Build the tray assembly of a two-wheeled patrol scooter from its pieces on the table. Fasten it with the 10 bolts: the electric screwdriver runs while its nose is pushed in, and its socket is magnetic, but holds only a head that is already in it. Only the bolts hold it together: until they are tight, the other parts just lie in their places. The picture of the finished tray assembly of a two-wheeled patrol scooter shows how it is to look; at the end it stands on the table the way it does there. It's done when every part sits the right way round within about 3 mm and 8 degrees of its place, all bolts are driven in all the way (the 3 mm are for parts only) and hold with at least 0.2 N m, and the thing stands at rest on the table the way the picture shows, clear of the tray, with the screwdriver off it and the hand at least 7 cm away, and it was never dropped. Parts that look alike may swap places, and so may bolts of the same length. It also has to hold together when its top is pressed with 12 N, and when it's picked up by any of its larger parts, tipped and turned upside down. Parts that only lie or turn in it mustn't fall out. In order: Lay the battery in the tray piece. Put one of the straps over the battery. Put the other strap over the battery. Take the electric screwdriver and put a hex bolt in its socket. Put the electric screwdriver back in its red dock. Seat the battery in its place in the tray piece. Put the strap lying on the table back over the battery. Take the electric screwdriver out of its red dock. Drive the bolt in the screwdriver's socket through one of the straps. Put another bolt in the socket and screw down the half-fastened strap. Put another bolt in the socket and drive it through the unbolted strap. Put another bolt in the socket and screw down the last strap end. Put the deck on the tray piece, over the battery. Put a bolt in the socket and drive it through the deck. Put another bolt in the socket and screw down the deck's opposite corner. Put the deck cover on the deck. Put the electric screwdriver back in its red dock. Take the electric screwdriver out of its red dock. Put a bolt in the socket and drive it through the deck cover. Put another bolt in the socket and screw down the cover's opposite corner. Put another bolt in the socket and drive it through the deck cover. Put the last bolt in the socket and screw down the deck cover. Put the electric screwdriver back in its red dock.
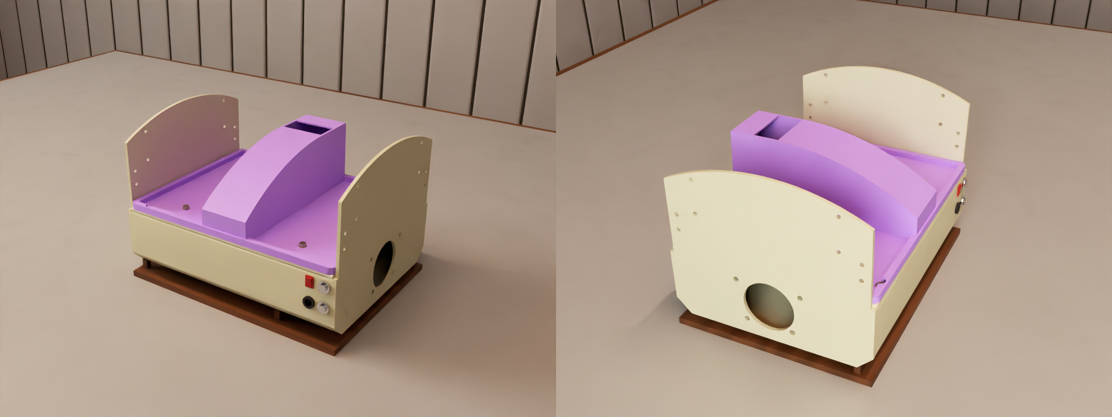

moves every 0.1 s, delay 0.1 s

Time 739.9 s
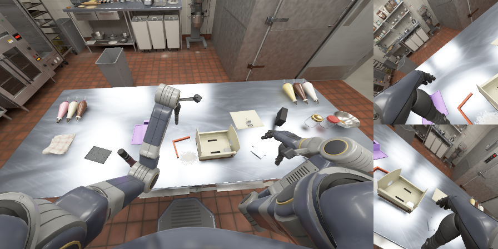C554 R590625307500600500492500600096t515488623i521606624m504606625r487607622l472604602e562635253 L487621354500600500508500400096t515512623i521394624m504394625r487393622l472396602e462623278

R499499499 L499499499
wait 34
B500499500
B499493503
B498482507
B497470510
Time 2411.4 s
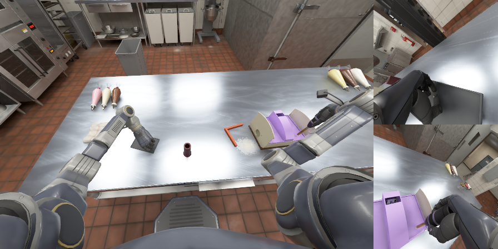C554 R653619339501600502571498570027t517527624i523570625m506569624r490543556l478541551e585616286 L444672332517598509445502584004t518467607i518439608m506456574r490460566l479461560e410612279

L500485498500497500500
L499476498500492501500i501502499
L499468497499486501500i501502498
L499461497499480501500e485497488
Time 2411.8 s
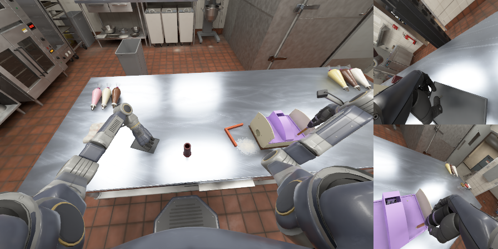C554 R653619339501600502571498570027t516527624i523570625m506569624r490543556l478541551e585616285 L444664331515598510438501579005t518467607i518438609m506456574r490460566l479461560e408612275

L498458497498474502500t500499500i500501499e481494487
L496458497497470502500
L496464498496467501500
L498474500496465501500
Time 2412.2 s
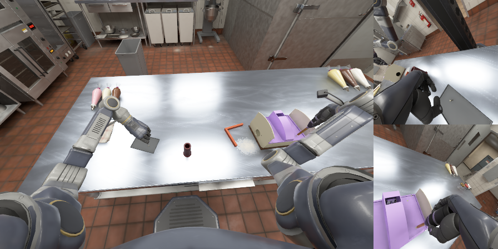C554 R653619339501600502571498570027t516527624i523570625m506569624r490543556l478541551e585616286 L443645331507599511412501547004t518466607i518439608m506456574r490460566l479461560e402612268

Rt503529489 L499483500495465501500e500509482
L499489499495464500500
L498493498496464500500
L497495497496464499500
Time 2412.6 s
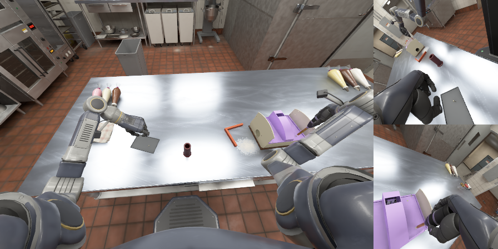C554 R653619339501600502571498570027t516527624i523570625m506569624r490543556l478541551e585616286 L442639331501600506400502493003t518466607i518439608m506456574r490460566l479461560e404618259

Rt502529489 L497497498496465498500
L497499498496465498500e512514480
L497500498496464498500
L497501498497464498500e525518483
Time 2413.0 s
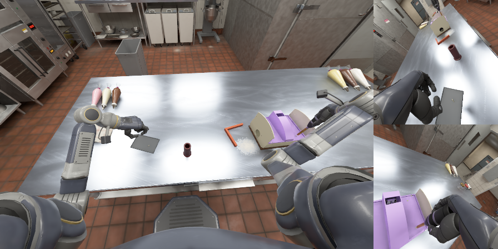C554 R653619339501600502571498570027t516527624i523570625m506569624r490543556l478541551e585616286 L441638330502600501419502442003t518466607i518439608m506456574r490460566l479461560e410625250

L497502498498465497500
L497503497498465496500
L497506497498465496500
L497510498498464496500
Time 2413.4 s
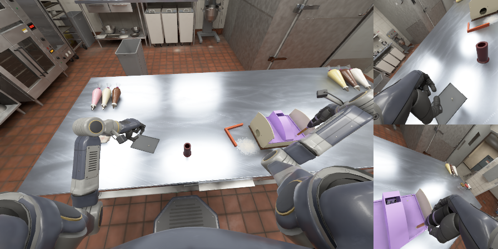C554 R653619339501600502571498570027t516527624i523570625m506569624r490543556l478541551e585616286 L440639329508600499462502408003t518466607i518439608m506456574r490460566l479461560e424632242

L498516498499464496500
L498523497500465497500
L497532496500466497500
L497541496501467497500
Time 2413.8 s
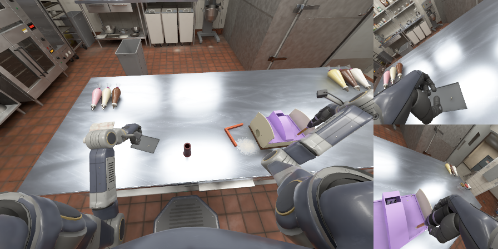C554 R653619339501600502571498570027t516527624i523570625m506569624r490543556l478541551e585616286 L440647329514599504516502401003t518466607i518439608m506456574r490460566l479461560e447636233

L498541496501472497500
L498533497501478498500e537493488
L498521499501486499500
L499509499
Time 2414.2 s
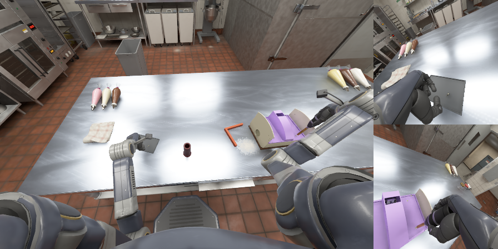C554 R653619340501600502571498570027t516527624i523570625m506569624r490543556l478541551e585616286 L439663329516598511553501415003t518466607i518439608m506456574r490460566l479461560e464634227

L499502499500499501500
L499500499
hold
hold
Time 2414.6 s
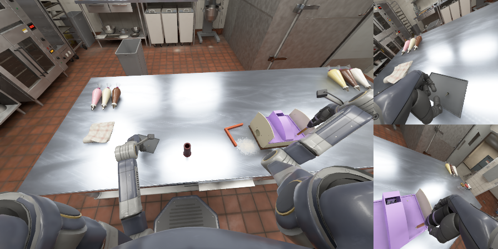C554 R653619340501600502571498570027t516527624i523570625m506569624r490543556l478541551e585616286 L439664329514598512555502417003t518466607i518439608m506456574r490460566l479461560e465633227

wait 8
Ri498484495
hold
hold
hold
hold
hold
L500501499
L502504501500503499500
L505509503500506499500
L507512506501507500500
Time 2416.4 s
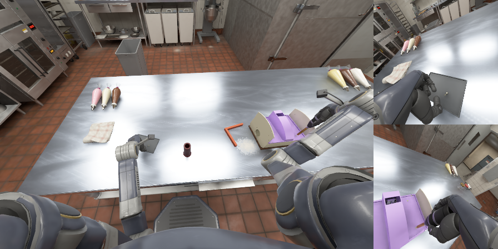C554 R653619340501600502571498570027t516527624i523569625m506569624r490543556l478541551e585616286 L440665329515598511552501415003t518466607i518439608m506456574r490460566l479461560e464634227

L508514507501508500500
L505513504500506500500
L501511501
L499508499
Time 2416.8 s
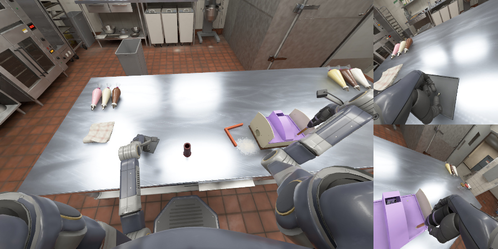C554 R653619339501600502571498570027t516527624i523569625m506569624r490543556l478541551e585616286 L443671332516598510544502410003t518466607i518439608m506456574r490460566l479461560e462634227

L499506498
hold
Lt499501500
hold
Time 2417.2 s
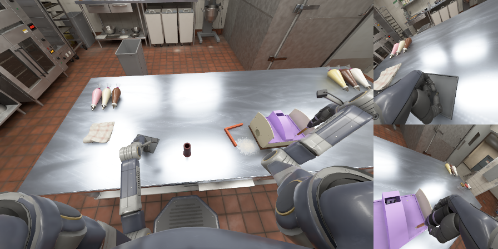C554 R653619340501600503571498570027t516527624i523569625m506569624r490543556l478541551e584616286 L442672332516598510544502410003t518465606i518439608m506456574r490460566l479461560e461634228

hold
Lt499501501
hold
Lt499497501i500504500
Lt499496501i500505500
hold
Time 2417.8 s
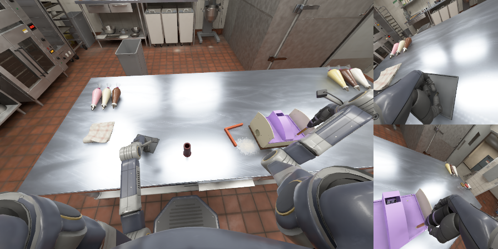C554 R653619340501600502571498570027t516527624i523569625m506569624r490543556l478541551e585616286 L442672332516598510544502410001t518465606i518442608m506456574r490460566l479461560e462634228

Li501504501
Li501504501
Lt500499501i501504500
Lt500498501i500503500
